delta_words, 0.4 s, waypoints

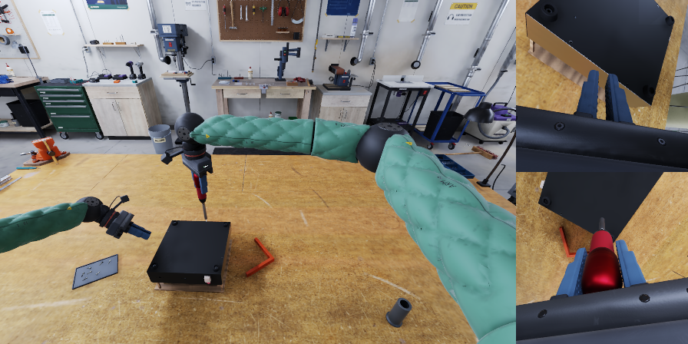R -191 450 601, 0 100 0, -67 0 74, 35. L -416 654 573, 79 62 1, 25 -32 -91, 11. Camera 1574, 0 54 84, 100 0 0

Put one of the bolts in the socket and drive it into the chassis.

R right 52 down 21 away 16 ccw 2 close 10 L left 99 down 34 near 11 tipnear 12 ccw 13 tipleft 21
